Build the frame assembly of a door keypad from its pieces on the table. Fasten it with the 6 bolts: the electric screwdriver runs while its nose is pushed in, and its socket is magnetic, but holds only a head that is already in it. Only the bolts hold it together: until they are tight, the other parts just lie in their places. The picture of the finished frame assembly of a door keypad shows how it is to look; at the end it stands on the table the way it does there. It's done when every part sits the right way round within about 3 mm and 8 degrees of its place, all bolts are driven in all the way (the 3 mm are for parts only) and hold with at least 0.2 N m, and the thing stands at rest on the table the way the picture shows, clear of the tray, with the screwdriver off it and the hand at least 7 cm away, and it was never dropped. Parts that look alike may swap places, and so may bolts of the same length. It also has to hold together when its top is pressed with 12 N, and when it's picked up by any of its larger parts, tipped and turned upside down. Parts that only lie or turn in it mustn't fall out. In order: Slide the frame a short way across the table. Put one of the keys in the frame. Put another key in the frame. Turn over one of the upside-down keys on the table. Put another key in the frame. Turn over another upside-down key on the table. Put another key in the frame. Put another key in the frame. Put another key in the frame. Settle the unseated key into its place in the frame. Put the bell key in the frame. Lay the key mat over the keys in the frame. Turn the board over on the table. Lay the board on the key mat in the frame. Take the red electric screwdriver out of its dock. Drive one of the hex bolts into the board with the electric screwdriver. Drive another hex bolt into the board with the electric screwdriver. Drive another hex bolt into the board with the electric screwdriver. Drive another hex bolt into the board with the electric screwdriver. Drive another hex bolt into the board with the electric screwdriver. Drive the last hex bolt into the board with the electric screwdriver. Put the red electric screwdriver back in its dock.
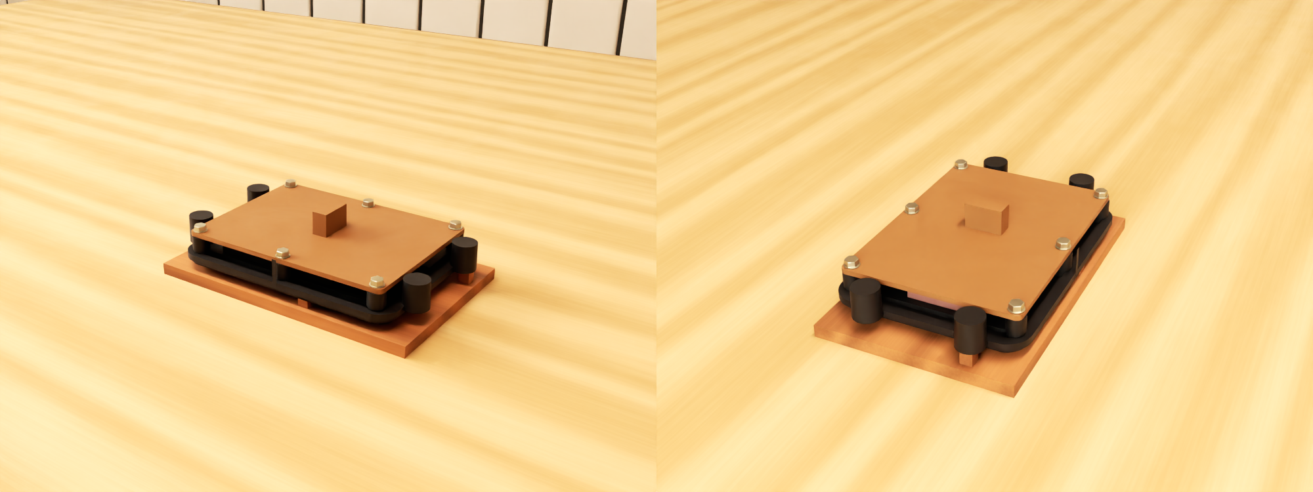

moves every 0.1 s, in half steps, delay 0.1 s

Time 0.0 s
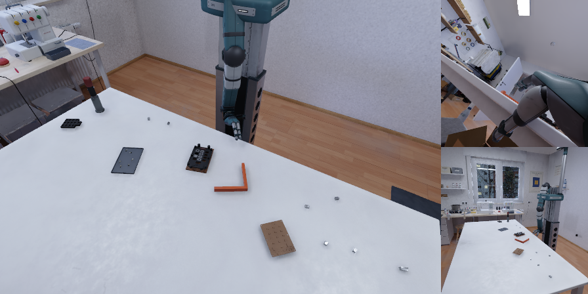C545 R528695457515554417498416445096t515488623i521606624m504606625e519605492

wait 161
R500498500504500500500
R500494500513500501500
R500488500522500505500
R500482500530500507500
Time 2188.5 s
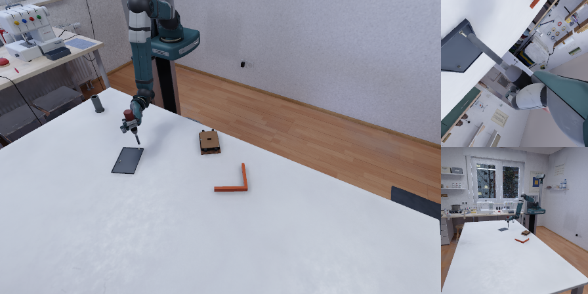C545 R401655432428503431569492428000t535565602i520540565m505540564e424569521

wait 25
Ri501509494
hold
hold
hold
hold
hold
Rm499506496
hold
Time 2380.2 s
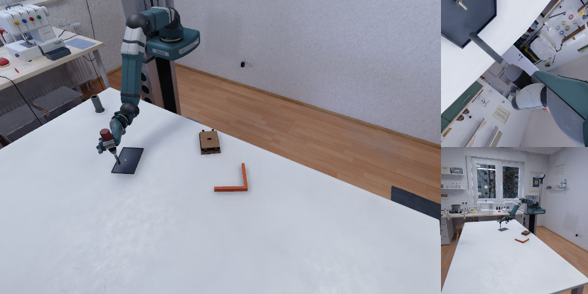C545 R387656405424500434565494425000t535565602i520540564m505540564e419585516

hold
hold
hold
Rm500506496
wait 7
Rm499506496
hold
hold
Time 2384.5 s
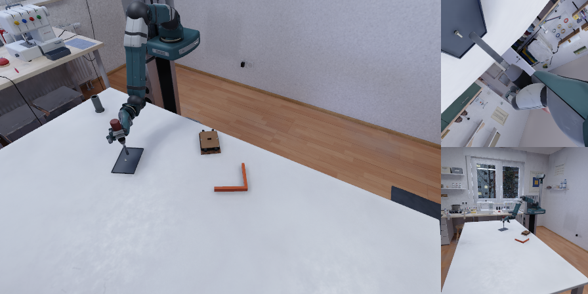C545 R393653416426500433567494426000t535565602i520540565m506540563e421576518

hold
Ri501509494
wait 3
Rm499506496
hold
Ri501509494
hold
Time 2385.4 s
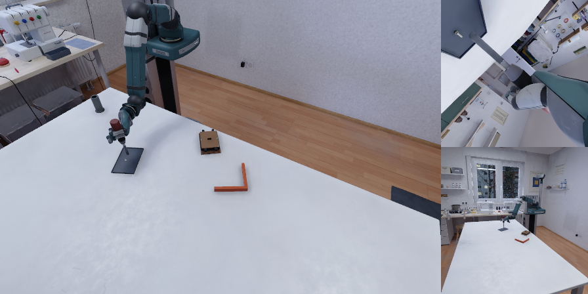C545 R393653416426500433567494426000t535565602i521540565m505540564e421576518

hold
Ri501509494
Rm501506496
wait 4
Rm500506495
hold
hold
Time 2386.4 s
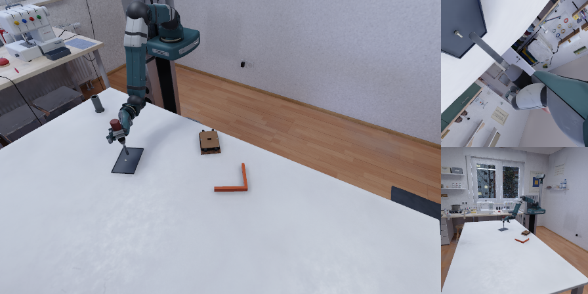C545 R393653416426500433567494426000t535565602i520540565m505540564e421576518

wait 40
R497500499
R487500488
R474502475500504500500
R468502469
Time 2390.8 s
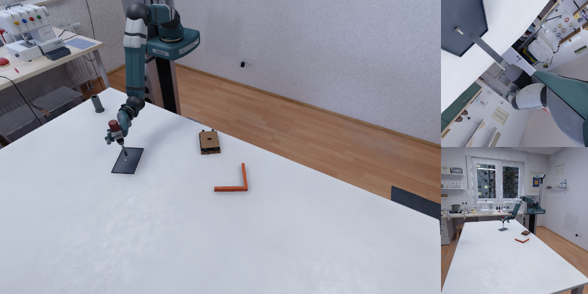C545 R391653414425500433566494426000t535565602i520540565m505540564e421576518

R467502467502504499500
R472504469
R478504474500502500500
R483506483
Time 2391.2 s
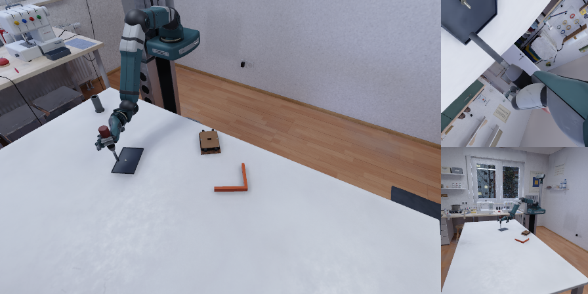C545 R384655407424500436564495424000t535565602i520540565m505540564e418582517

R490506491
R495510493501500497500
R496510495
hold
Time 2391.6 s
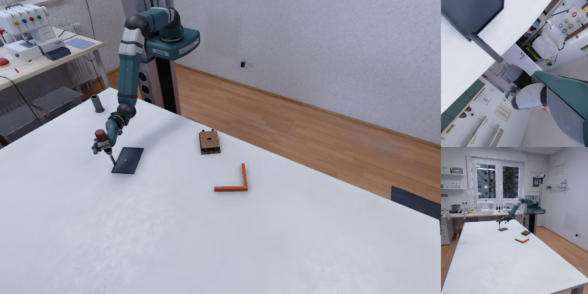C545 R382657404423500436564494423000t535565602i520540565m505540564e417587516

R503500501
R515496514
R529498528500496500500
R544498542500494500500
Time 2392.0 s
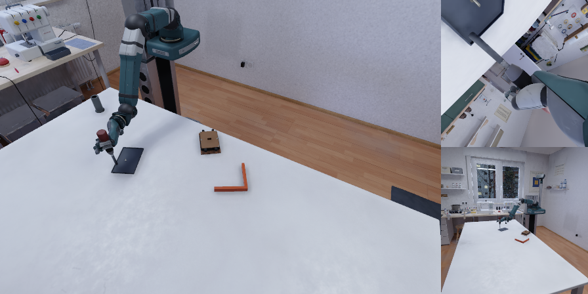C545 R384657406424500436564494424000t535565602i520540565m505540564e418586516

R554498551500494500500
R552498552502494499500
R543496544501494497500
R529494530499496498500
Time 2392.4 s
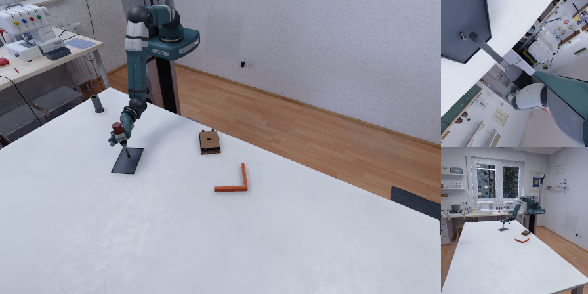C545 R395657416427500432568495427000t535565602i520540565m505540564e422579517

R515494518
R503490508
R497486499
R494486494i500509494
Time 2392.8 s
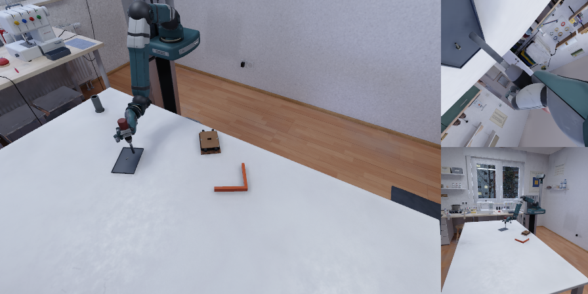C545 R398655420428500431569494428000t535565602i520540565m505540564e423575518

R491490493
hold
R498498501500500500500i501509494
hold
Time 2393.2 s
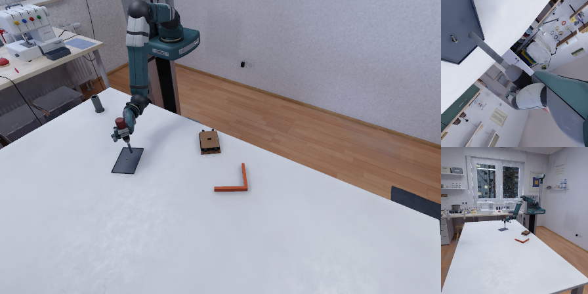C545 R397654418427500432568494427000t535565602i519540565m505540564e423574519

hold
Ri502509494
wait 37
Ri502509494
hold
